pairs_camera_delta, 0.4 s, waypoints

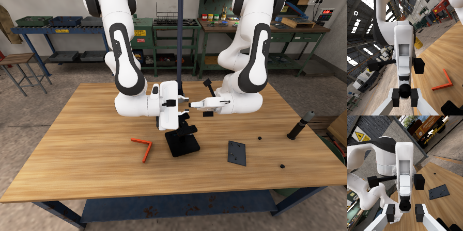R 52 -43 657, 100 -2 6, 2 100 -2, 32. L 81 -44 660, -100 4 -5, -4 3 100, 17. Camera 770, 1 -72 -69

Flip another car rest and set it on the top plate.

R: position x=-53 y=+1 z=+0 rotation rx=-3.3 ry=-1.2 rz=+0.7 | L: position x=+33 y=+0 z=+5 rotation rx=-2.1 ry=+2.8 rz=-2.6 grip=-4
